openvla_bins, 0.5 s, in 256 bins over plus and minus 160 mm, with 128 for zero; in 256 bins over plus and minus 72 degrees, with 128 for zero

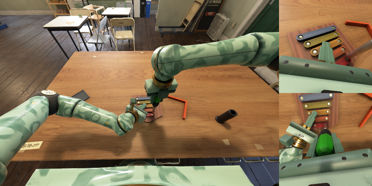R 78 31 430, -1 59 81, 98 -15 12, 34. L 30 78 574, 49 -27 83, 83 45 -34, 0. Base. Camera 544, 0 -60 -80

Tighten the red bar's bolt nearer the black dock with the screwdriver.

127 136 134 128 128 128 0 128 128 128 128 128 128 0 128 128 128
